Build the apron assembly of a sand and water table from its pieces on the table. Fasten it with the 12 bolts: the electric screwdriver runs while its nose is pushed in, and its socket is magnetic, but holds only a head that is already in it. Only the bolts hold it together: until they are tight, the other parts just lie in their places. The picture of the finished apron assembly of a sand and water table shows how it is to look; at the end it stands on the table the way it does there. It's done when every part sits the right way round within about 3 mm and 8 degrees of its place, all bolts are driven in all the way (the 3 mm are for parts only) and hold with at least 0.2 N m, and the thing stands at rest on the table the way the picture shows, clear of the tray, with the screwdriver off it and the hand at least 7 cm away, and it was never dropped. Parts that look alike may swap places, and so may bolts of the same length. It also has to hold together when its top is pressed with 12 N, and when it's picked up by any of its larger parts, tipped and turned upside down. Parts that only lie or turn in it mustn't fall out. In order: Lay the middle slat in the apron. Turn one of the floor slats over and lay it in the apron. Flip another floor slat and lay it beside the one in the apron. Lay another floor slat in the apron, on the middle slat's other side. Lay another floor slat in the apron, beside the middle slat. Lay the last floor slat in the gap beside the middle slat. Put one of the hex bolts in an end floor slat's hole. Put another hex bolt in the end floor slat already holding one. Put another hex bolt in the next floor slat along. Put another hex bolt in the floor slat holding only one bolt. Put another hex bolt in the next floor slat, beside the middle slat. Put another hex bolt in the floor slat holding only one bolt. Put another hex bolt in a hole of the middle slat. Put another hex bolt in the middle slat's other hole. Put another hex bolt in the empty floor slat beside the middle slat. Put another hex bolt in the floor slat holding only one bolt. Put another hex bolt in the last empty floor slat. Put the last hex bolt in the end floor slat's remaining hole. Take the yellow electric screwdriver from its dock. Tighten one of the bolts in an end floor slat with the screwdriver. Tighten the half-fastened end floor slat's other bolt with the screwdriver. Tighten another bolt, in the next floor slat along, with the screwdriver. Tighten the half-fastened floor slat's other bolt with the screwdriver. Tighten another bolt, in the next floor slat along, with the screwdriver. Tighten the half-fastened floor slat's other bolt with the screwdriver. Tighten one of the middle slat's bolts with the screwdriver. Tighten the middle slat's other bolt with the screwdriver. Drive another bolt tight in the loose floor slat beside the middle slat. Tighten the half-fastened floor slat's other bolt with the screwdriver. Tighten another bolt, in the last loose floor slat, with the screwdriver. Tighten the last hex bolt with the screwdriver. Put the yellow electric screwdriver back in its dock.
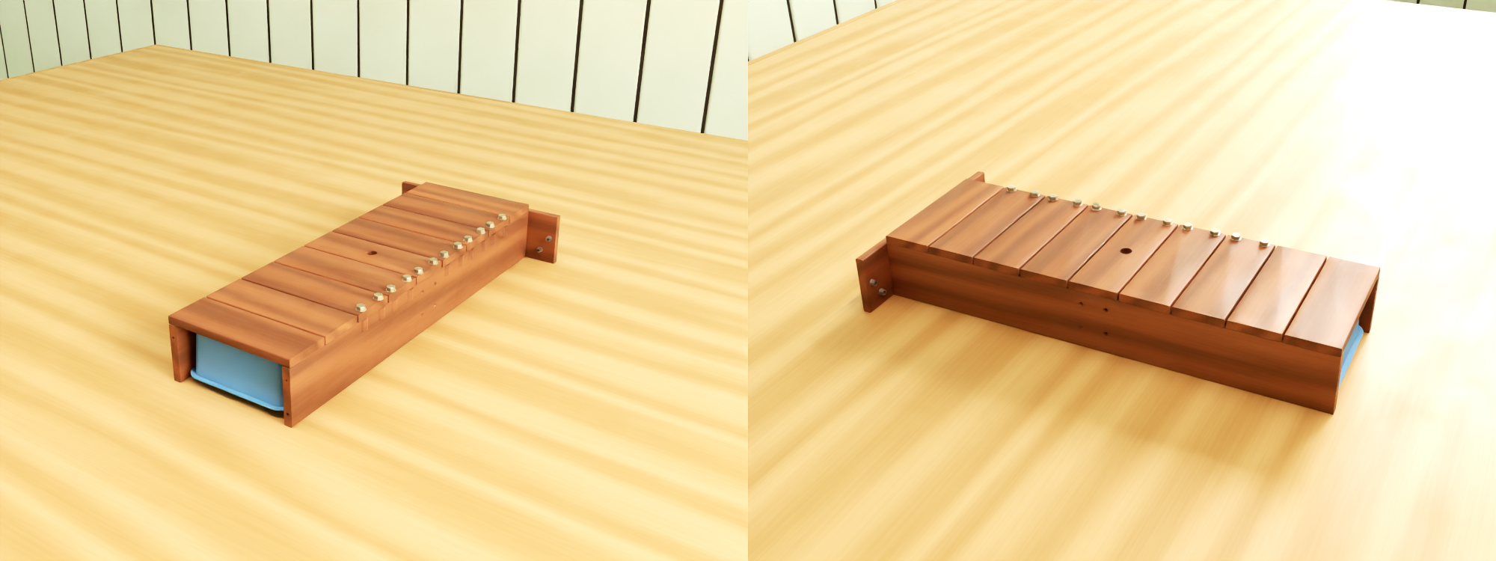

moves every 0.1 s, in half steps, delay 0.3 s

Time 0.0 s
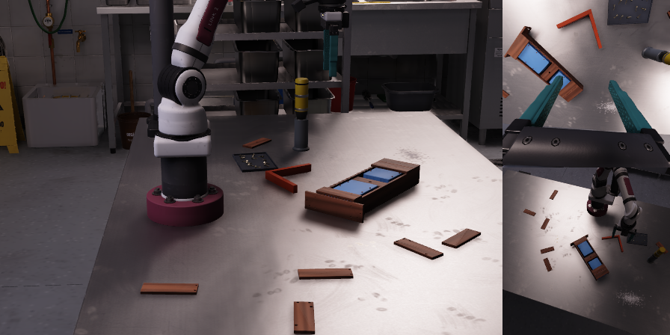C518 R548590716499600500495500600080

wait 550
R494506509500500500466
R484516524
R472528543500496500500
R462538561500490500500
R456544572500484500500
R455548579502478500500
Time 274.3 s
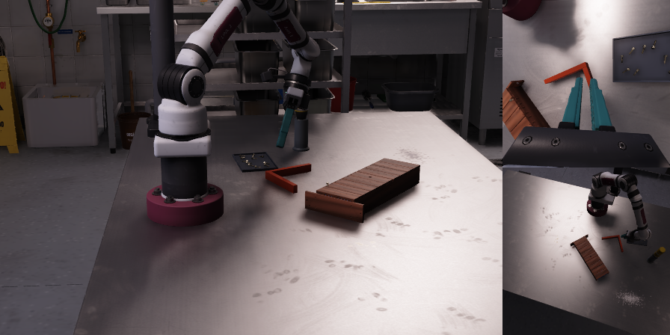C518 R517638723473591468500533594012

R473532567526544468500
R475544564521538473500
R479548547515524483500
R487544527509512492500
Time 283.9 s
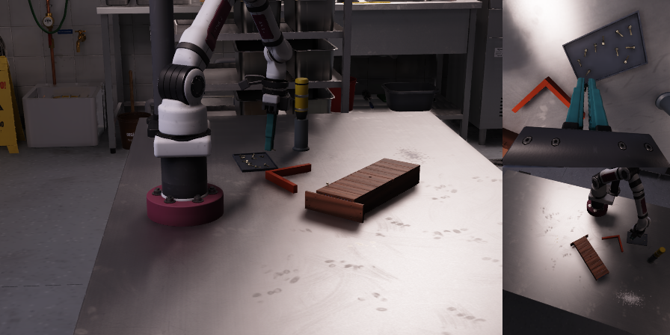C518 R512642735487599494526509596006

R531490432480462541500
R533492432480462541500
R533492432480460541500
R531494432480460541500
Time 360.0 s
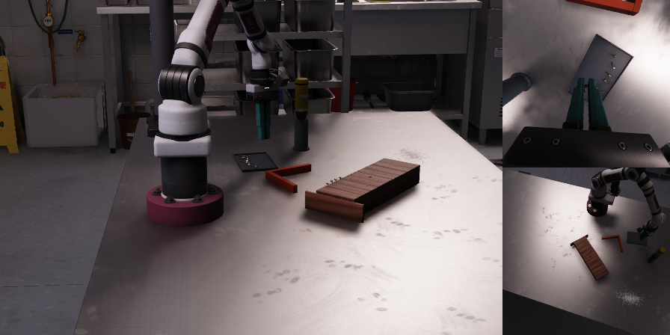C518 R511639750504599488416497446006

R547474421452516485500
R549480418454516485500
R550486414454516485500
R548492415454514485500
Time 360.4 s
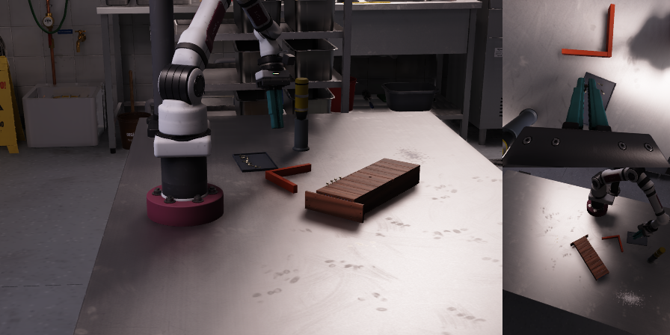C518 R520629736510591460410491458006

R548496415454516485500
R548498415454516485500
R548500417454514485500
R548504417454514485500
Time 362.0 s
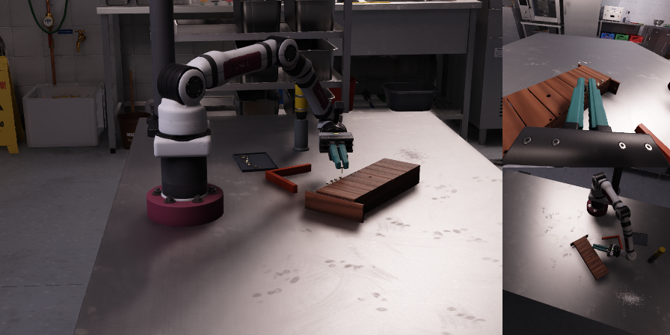C518 R554637678501515401400501499006

hold
hold
hold
hold
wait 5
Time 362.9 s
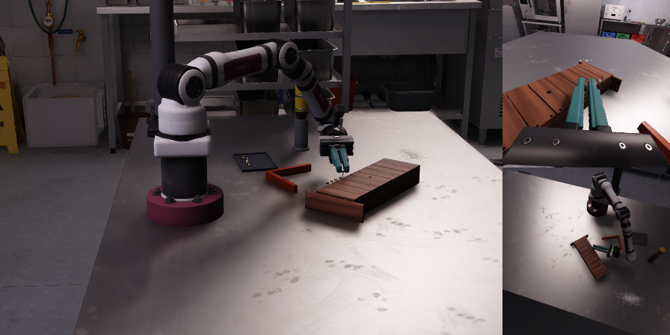C518 R554638678501515401400501499006

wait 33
R504502499
hold
R502502500
R500504500
hold
R500504500
R502504500
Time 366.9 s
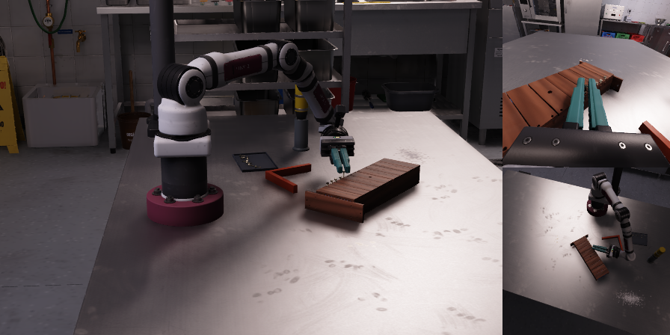C518 R554639678501515401400501499006

R500504500
R500502500
hold
hold
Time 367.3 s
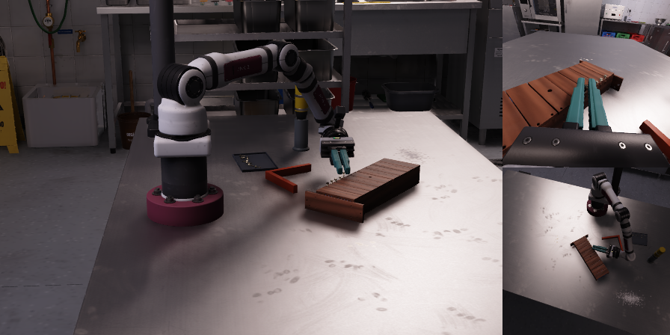C518 R554640678501515401400501499006

hold
hold
hold
hold
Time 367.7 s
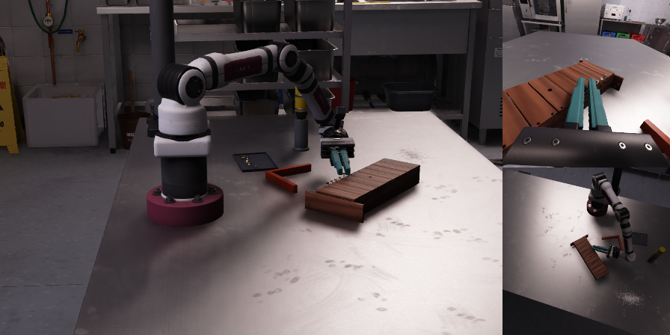C518 R554640678501515401400501499006

hold
hold
hold
hold
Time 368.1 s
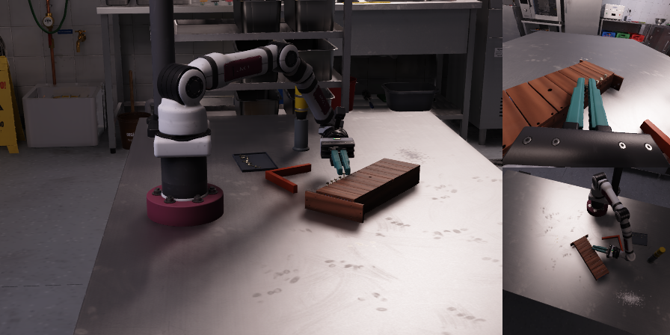C518 R554640678501515401400501499006

hold
hold
hold
hold
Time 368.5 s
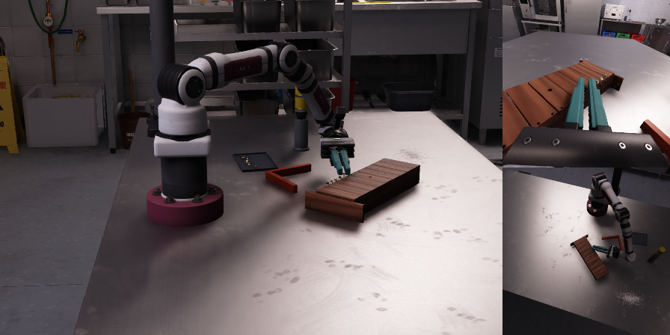C518 R554640678501515401400501499006

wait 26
R500504500
R500506500
hold
R500502500500500500515
R500502500500500500506
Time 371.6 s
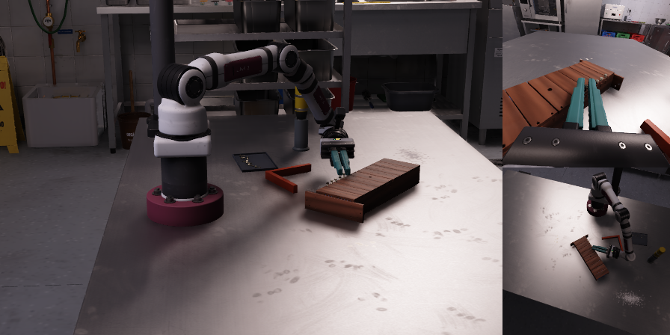C518 R554640678501515401400501499006

hold
hold
R500490500
R498470502500500498500
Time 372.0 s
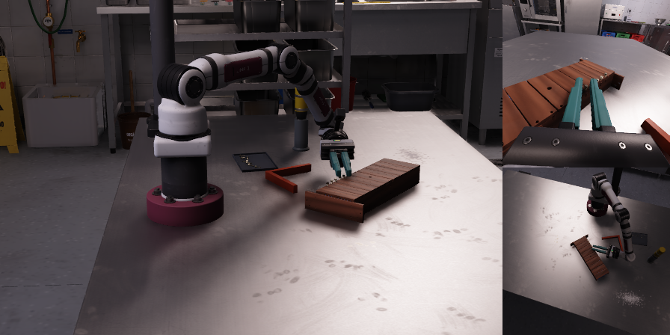C518 R554641678501515401400501499012

R491454514502502491500
R478446539509504482500
R465452560515508466500
R460464572522514448500
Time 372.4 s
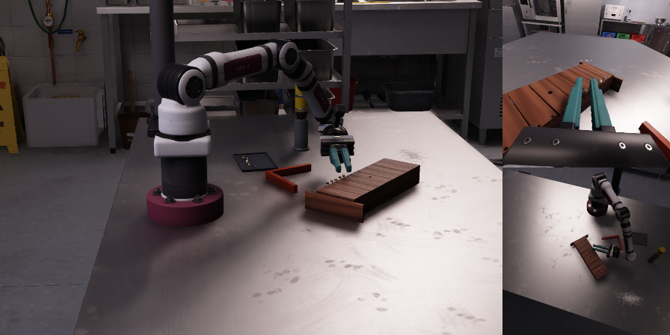C518 R554637678502515401400502499012

R458476574527520435500
R457486570531526430500
R460492565533530430500
R462494563533534432500
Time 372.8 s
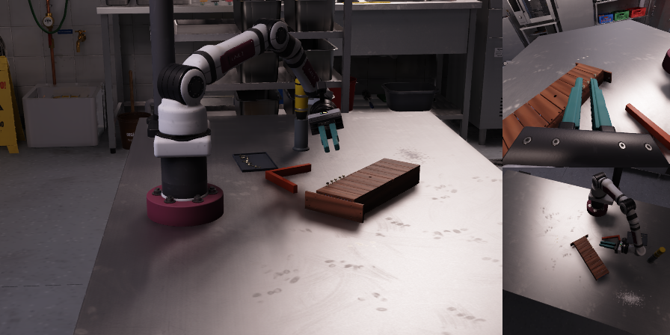C518 R547628691502528404405529507012

R460494565533538434500
R458498566534542438500
R458500564533546440500
R462500563533550442500
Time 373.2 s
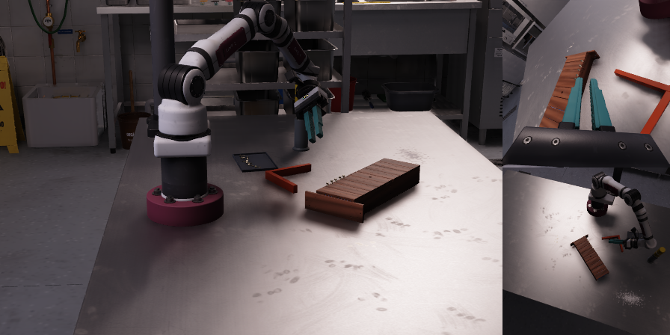C518 R538626704502549413433565535012

R464500565533552444500
R464500565534554448500
R462500565533558450500
R460500565533562454500
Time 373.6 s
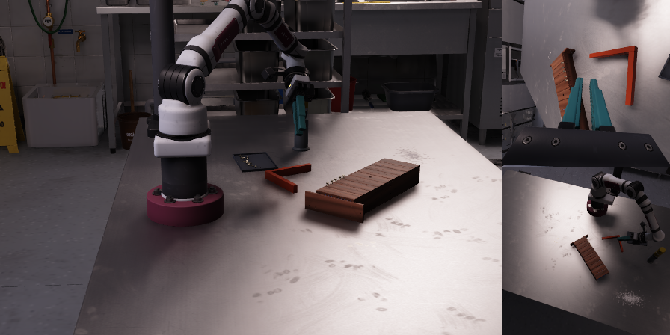C518 R530626717501567426479572566012

R460502565534564456500
R462506563535564460500
R462508563534566464500
R462510565535570470500
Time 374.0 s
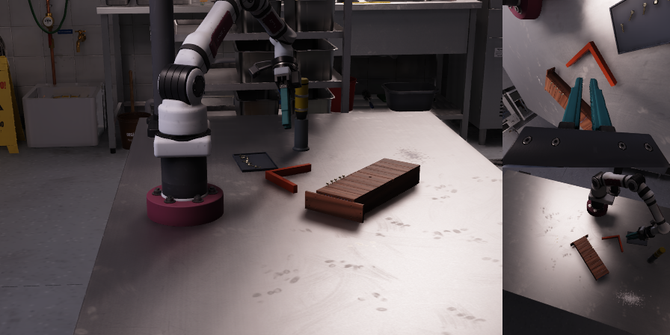C518 R522626730501582443532553578012

R464514565536572474500
R464520563534572477500
R464526561533574481500
R464536561534574485500
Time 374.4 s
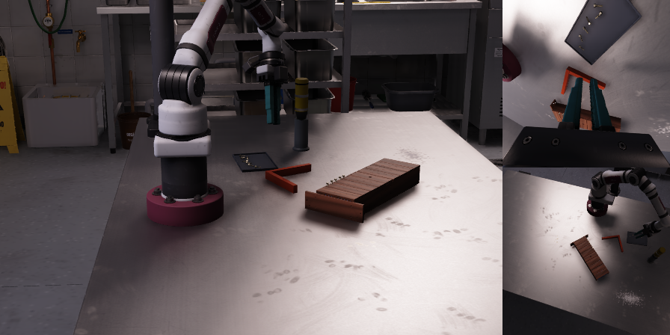C518 R514628743501593464575523561012

R465548558532572489500
R468566554531566494500
R476578542526554497500
R487576527516534499500
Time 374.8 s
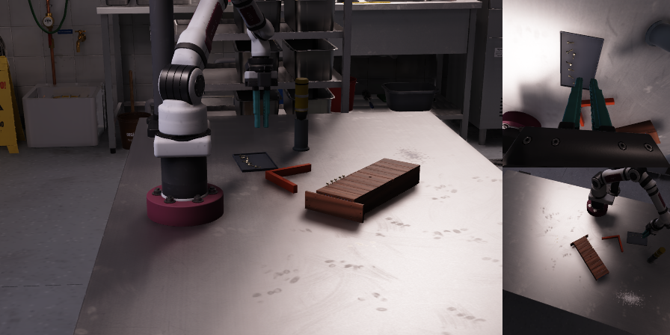C518 R506634755501599485598502518012

R493560516508516498500
R497542507504506499500
R500526502
hold
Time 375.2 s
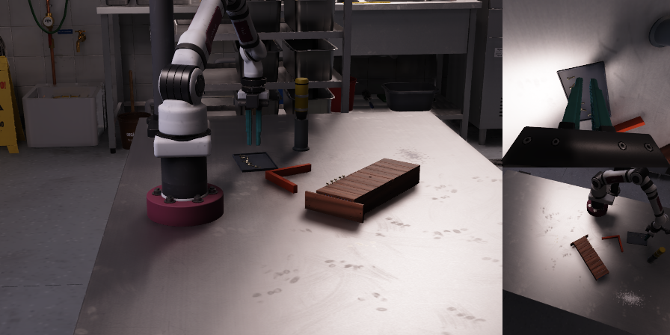C518 R502649762501600499599499486012

R500504500
hold
hold
hold
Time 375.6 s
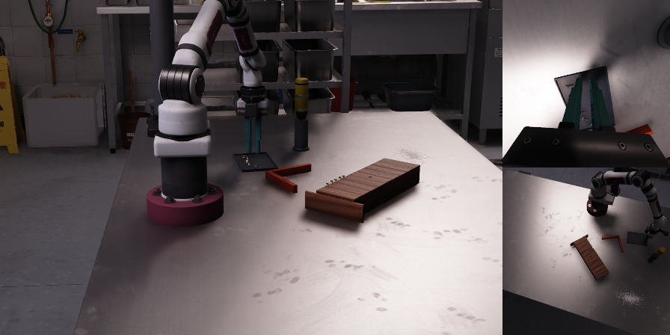C518 R502653763501600500599499485012

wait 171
R500488498500498500500
R497470495500494500500
R488464480500482500500
R478468462500466500488
R470484445500454500500
R469500437500448500500
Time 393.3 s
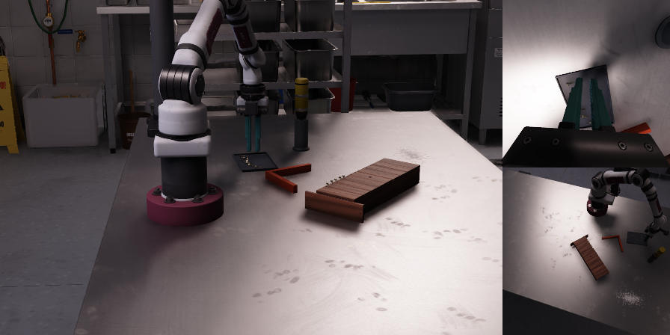C518 R502651762501600500599499487012

R473518446498456500500
R480530461498470500500
R488530480498484500500
R494524493
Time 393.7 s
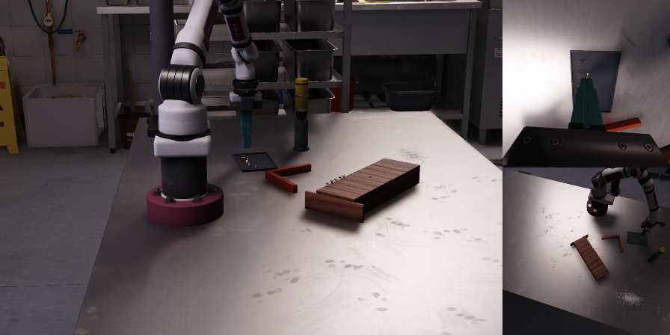C518 R496647752501600502599499516000

R498514498
hold
R500502500
hold
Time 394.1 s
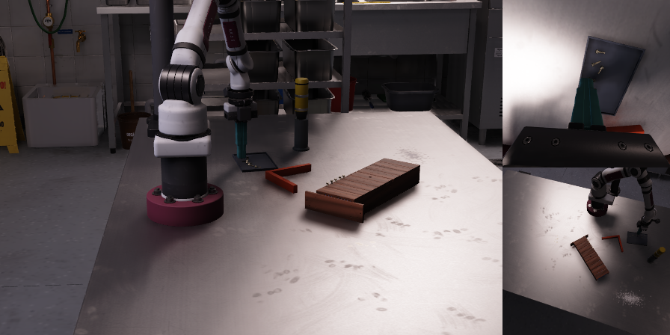C518 R494652747501600501595499530000

hold
hold
hold
hold
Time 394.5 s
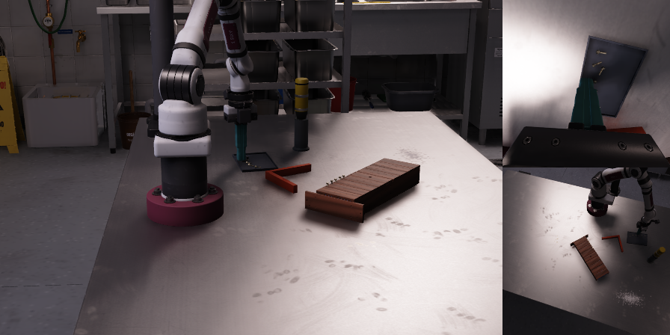C518 R494653747501600501595499530000

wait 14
R498504498
R498506498
hold
R504502501
R511502502
R513500505
R515500505
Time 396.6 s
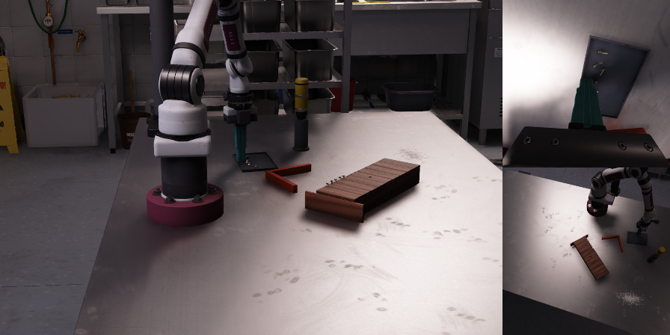C518 R493654747501600501595499530000

R515500505
R515500503
R515500505
R515500505
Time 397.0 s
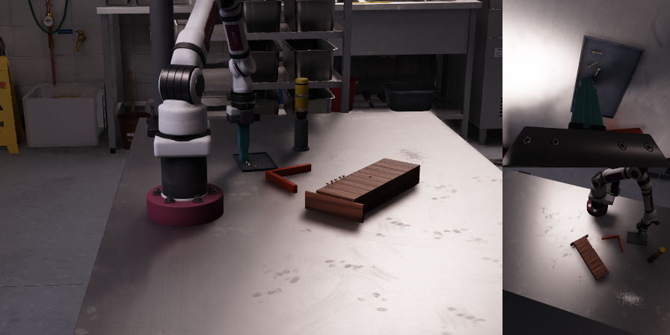C518 R496654748501600501595499530000

R511502504
hold
R502500502
hold
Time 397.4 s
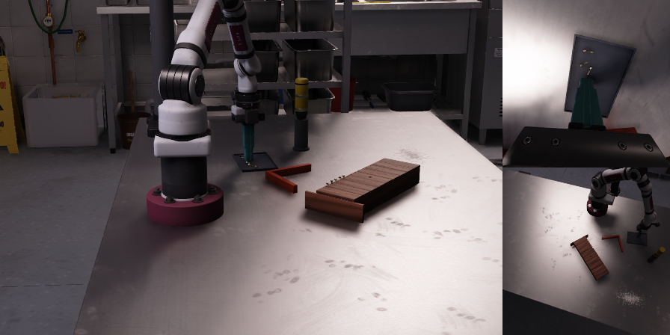C518 R499654748500600501595499530000

hold
hold
hold
hold
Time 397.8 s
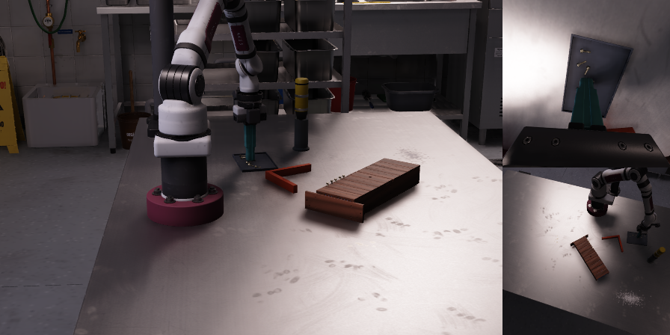C518 R499654749501600501595499530000

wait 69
R500488498500496500500
R500474498500492500514
R500468498500474500512
R500472498500454500500
R494478493498432500500
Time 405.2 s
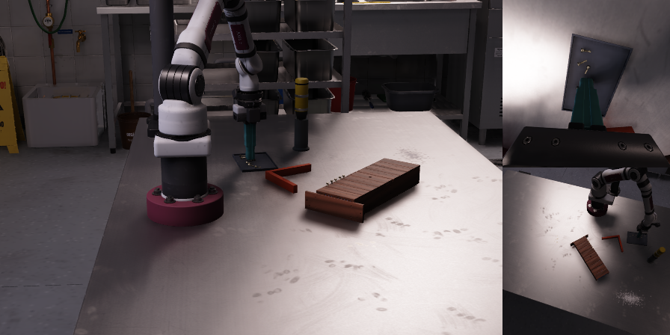C518 R499652749501600501595499531000

R489482488498416500500
R487496484500410500500
R487512484500410500500
R489522488500422500500
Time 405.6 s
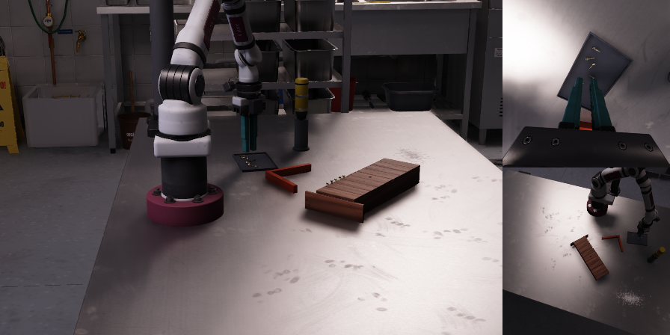C518 R499647747500600501577499564012

R494526493498438500500
R497524496500462500500
R498524498500484500500
R498516498
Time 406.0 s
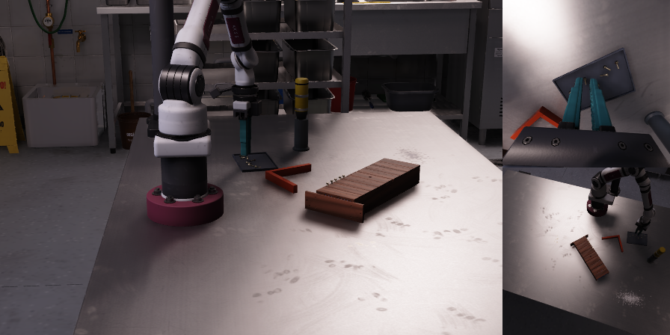C518 R496649744500600501529499596012

hold
hold
hold
hold
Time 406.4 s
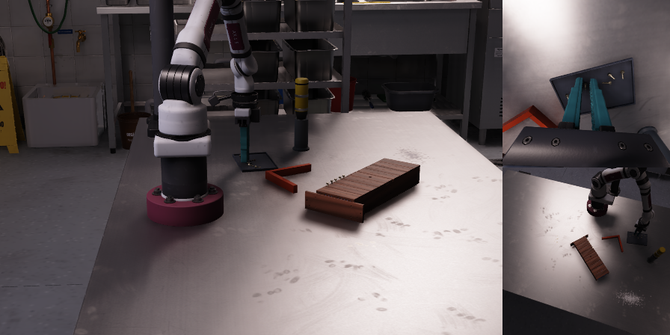C518 R496653744499600501517500599012

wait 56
R500502500500498500500
R500504500500496500500
R500506500500494500500
R500504502
R501500504500498500500
R500500502
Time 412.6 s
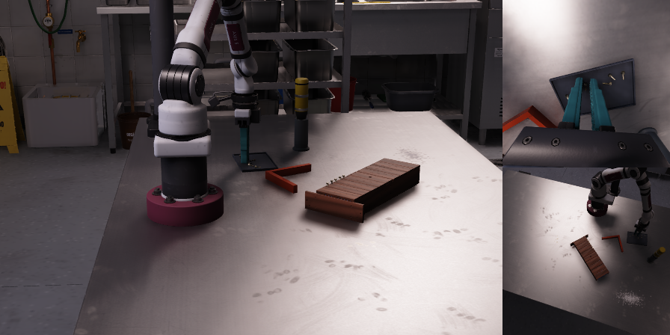C518 R496654744499600501516500599012

R500504500
R500506498
R500506498
hold
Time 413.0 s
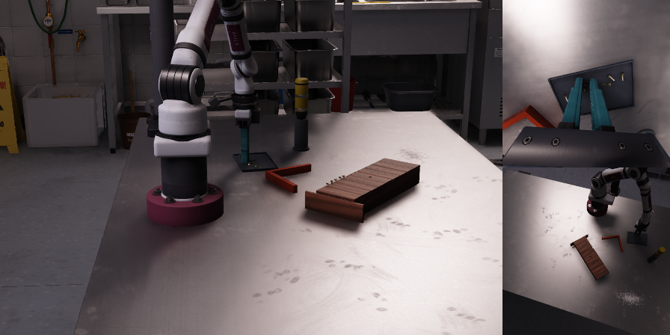C518 R496654744499600500514500599012

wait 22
R500502500500500500488
hold
hold
hold
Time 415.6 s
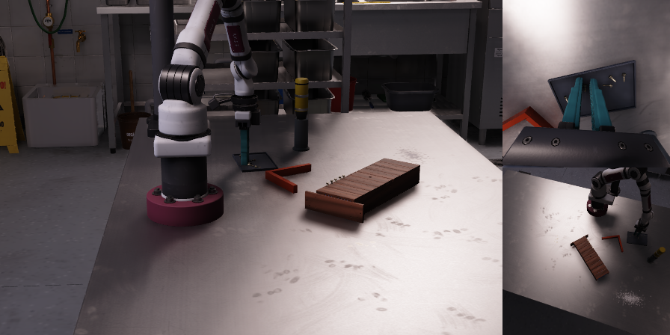C518 R496655744499600501514499599012

hold
R502488500
R503466495498498500500
R515446483492488500500
R533438463481476498500
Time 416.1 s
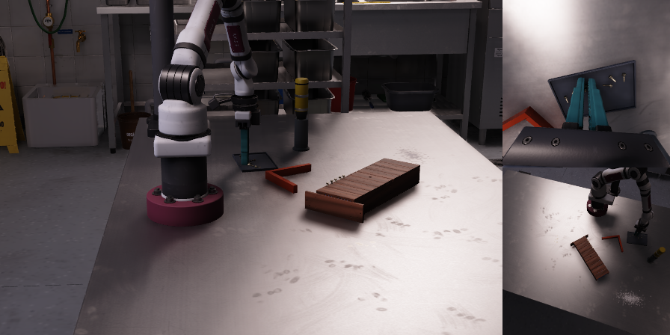C518 R496655744499600501514499599006

R547444449471464498500
R554458444463454499500
R554472444458448503500
R554480446454446505500
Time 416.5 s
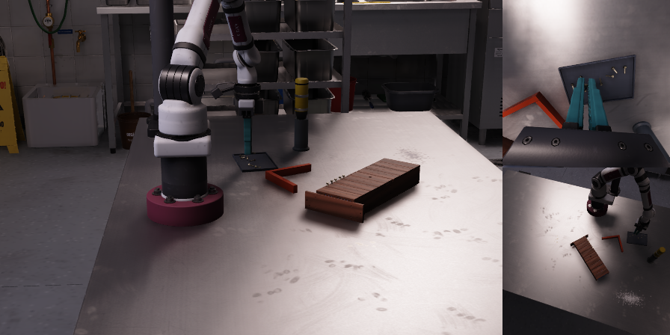C518 R499646740500600496506504600006

R554484446455446507500
R554486444453448512500
R552490444454450516500
R550492445453452520500
